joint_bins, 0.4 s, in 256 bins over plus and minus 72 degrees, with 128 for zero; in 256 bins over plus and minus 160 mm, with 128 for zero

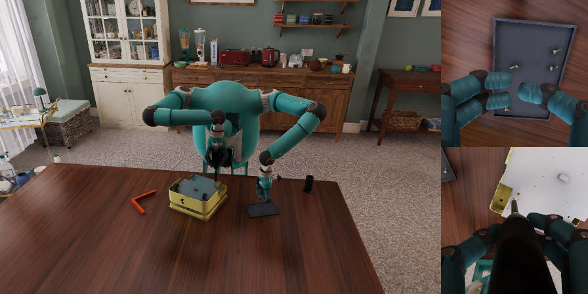R joints 94 38 -69 111 -87 94 -2, 359 -17 220, -1 -3 -100, 9 -100 3, 22, tips 0 -19 146, 12 21 146, -12 18 147. L joints 97 61 -114 113 84 -51 -89, 393 217 45, 0 0 -100, 95 32 0, 5, tips 0 12 130, 12 -10 131, -12 -10 130. Torso joints 480. Base. Camera 1551 108 922, -89 -8 -46, -9 100 1

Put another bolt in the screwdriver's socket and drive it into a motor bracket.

126 127 126 128 125 126 128 14 128 128 128 128 128 128 128 128 128 128 128 128 128 128 128 128 10 128 128 128 128 128 128 128 128 128 128 128 128 128
